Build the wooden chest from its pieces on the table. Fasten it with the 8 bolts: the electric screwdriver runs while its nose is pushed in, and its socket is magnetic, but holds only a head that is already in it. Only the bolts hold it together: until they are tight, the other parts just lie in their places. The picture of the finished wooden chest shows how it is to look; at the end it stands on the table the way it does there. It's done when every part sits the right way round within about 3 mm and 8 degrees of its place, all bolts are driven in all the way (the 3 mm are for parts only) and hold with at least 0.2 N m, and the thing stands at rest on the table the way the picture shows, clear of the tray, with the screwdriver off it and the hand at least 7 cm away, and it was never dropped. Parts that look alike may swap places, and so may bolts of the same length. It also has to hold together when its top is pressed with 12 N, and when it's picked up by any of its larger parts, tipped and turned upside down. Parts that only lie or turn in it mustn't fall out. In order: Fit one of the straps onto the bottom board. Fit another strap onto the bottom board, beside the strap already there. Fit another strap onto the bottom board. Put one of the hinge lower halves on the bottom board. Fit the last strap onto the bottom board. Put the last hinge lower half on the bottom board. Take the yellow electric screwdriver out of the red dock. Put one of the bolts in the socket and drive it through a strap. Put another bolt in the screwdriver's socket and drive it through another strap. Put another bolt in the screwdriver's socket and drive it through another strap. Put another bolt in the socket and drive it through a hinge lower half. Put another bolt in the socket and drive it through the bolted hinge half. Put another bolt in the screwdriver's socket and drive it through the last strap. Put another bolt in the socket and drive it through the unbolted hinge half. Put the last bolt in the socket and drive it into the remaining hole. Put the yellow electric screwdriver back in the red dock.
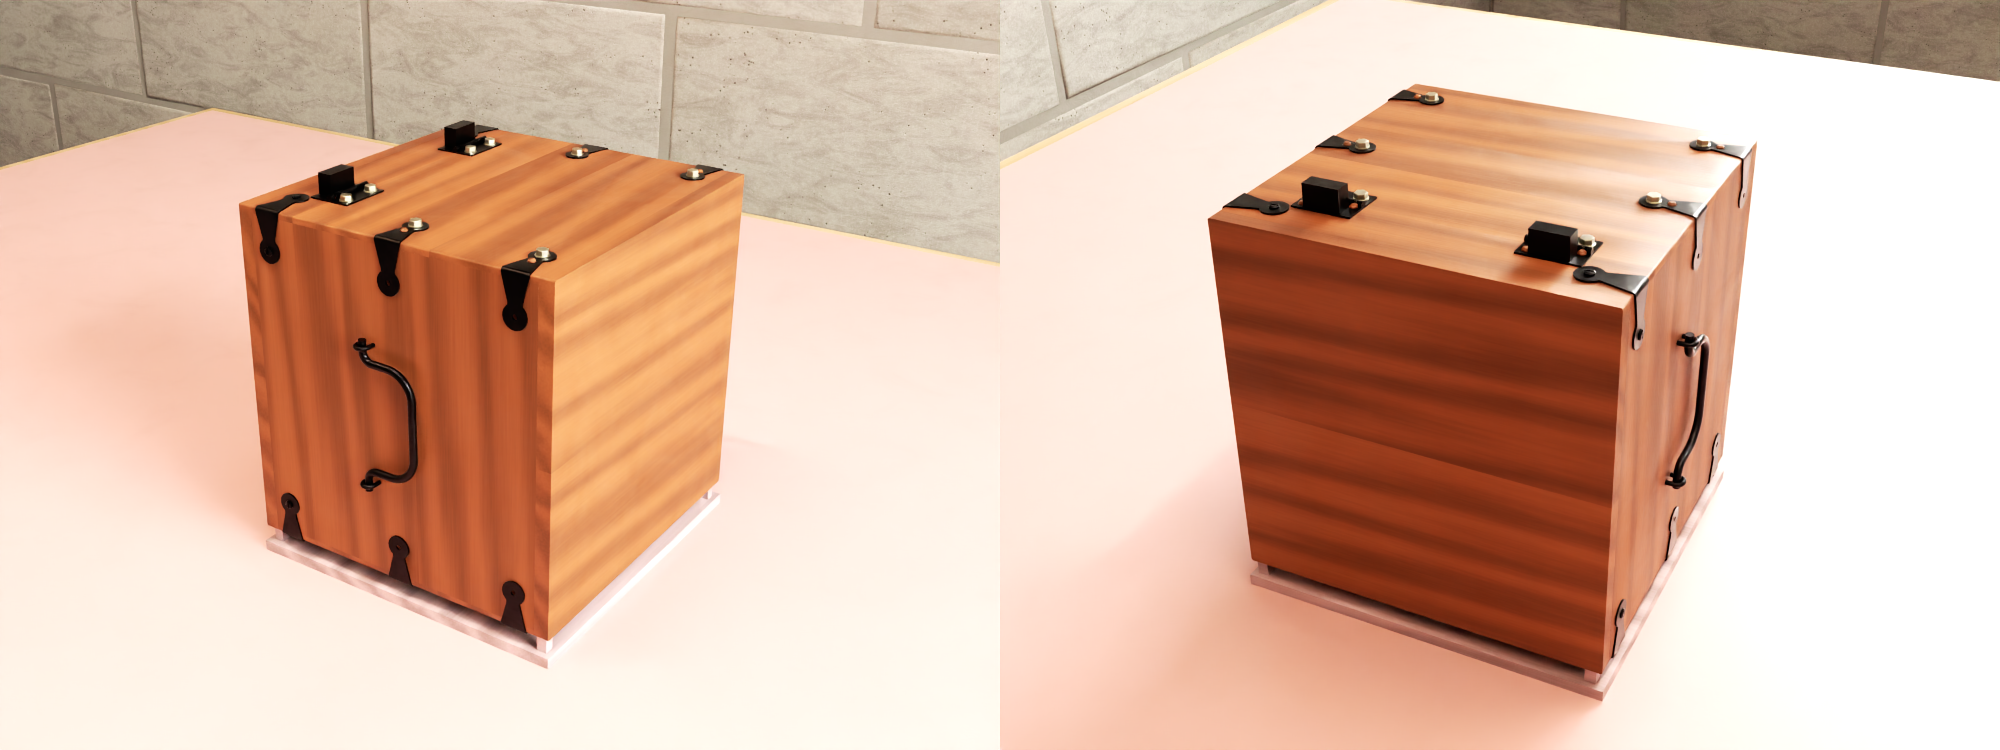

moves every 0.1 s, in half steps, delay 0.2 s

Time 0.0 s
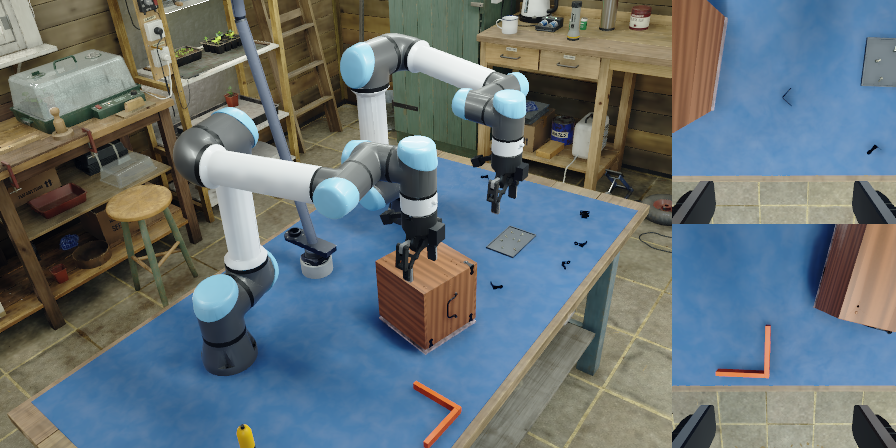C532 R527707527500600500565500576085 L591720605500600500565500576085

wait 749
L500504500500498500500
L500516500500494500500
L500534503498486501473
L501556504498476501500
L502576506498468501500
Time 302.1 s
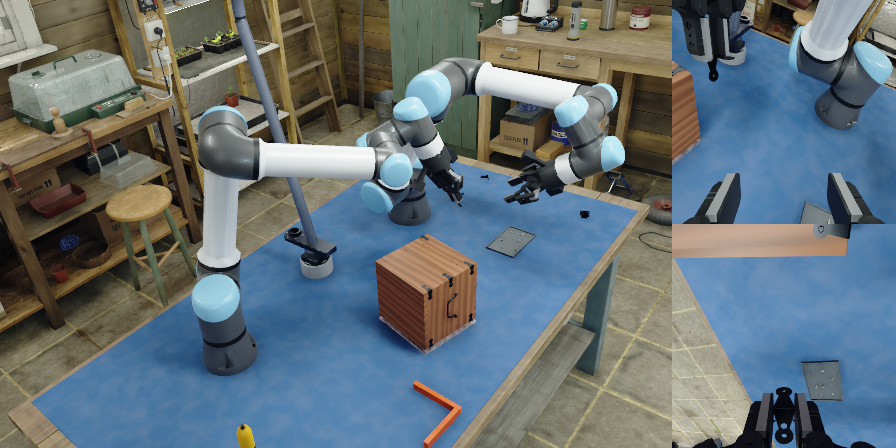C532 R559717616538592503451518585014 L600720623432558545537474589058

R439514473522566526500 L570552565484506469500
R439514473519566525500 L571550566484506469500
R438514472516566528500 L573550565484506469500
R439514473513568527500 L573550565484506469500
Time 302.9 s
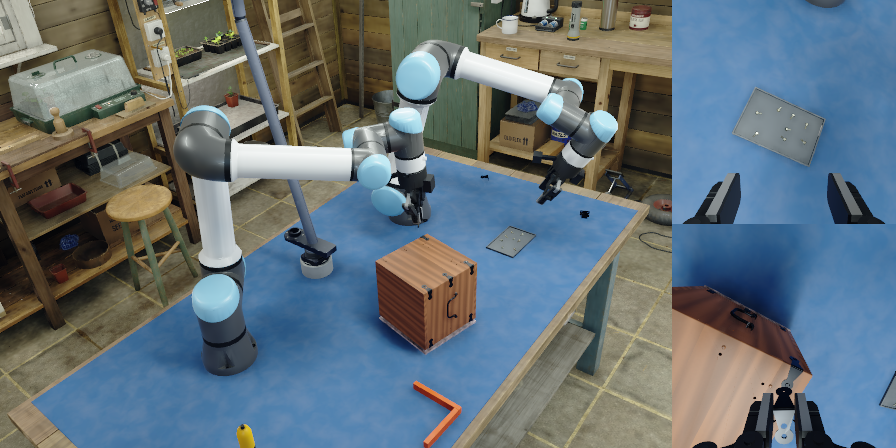C532 R532723604506600507548491587014 L631742651464588531533482592058

R460524480503546520500 L571548564486504468500
R475530484501530514500 L573548565486504468500
R490530490500516507500 L571548566484506469500
R499524496 L571550566484506469500
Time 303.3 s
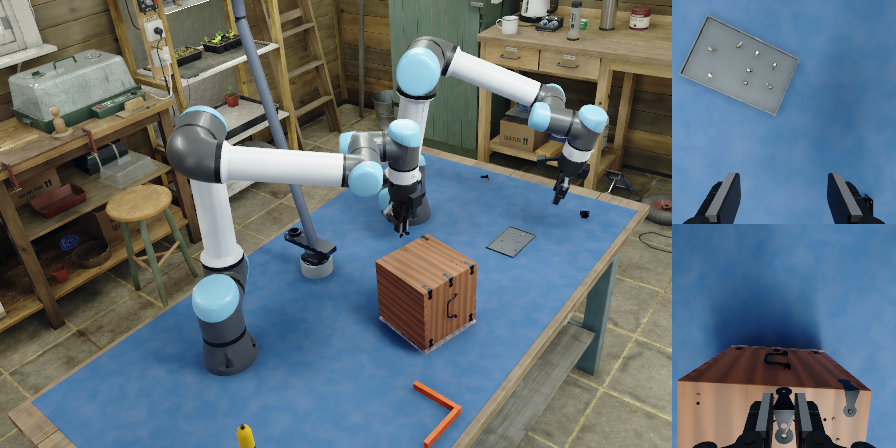C532 R521727600493599511579498562014 L646752665484597521533485593058

R500516497 L570548565484504469500
R499508498 L569548563486504468500
R500502500 L569548563486504468500
L562546558487504473500
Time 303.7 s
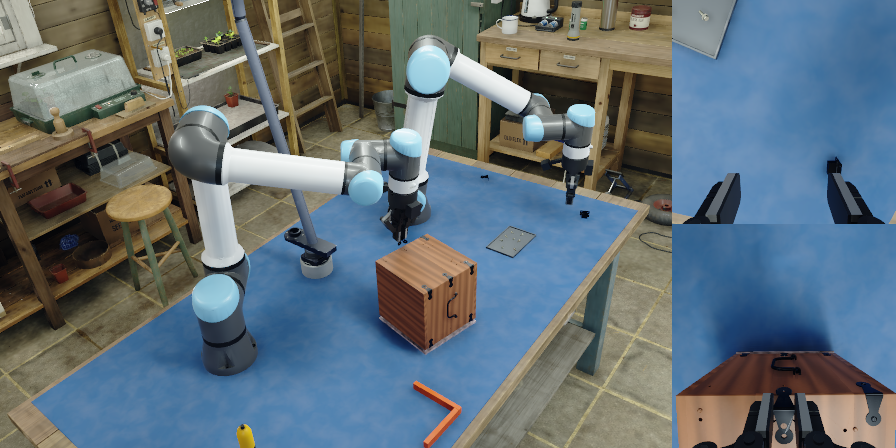C532 R521732599492599511581500558014 L662763679505599509533490594058

L553538550489504476500
L538526536491504482500
L525516523494502489500
L512508509498500494500
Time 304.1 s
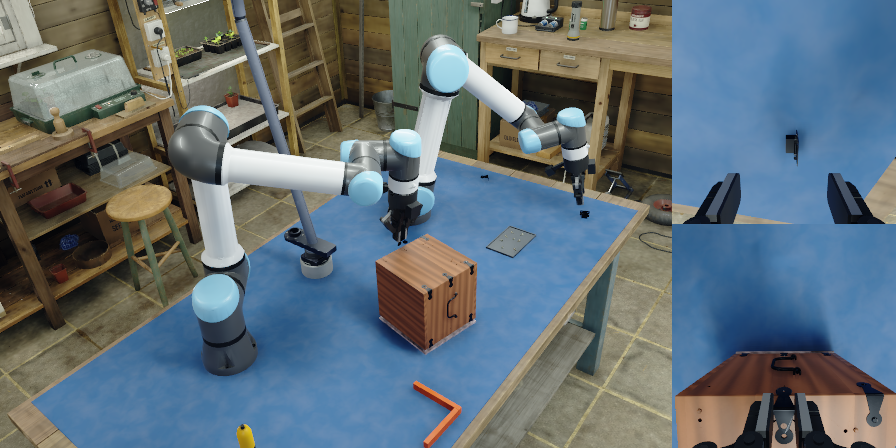C532 R521732599492599511581500558014 L674772691523597500534492594058

L502504503
hold
hold
hold
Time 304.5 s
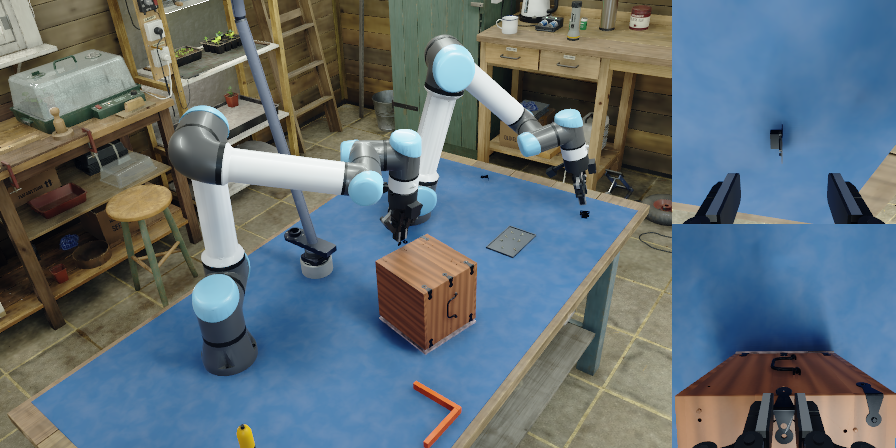C532 R521732599492599511581500558014 L677773693526597498534493594058

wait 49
R500502500
R502506499
R502510499
R500516497
R500520497
